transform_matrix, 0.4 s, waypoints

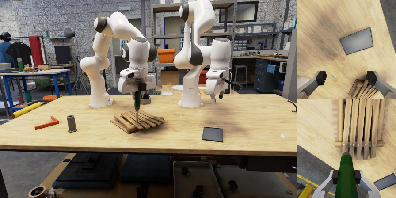R 544 37 198, -11 -10 -99, -64 76 -1, 29. L 520 439 180, -1 0 -100, 82 -57 0, 80. Camera 1460 198 436, -96 -11 -26, -10 99 -4
right matrix: -0.757 -0.645 -0.108 0.544 -0.637 0.764 -0.099 0.037 0.146 -0.006 -0.989 0.198; gripper: 0.029
left matrix: 0.572 0.820 -0.008 0.520 0.820 -0.572 -0.002 0.439 -0.006 -0.005 -1.000 0.180; gripper: 0.080

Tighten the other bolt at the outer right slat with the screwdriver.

right matrix: -0.758 -0.645 -0.094 0.542 -0.640 0.764 -0.083 0.033 0.125 -0.003 -0.992 0.198; gripper: 0.000
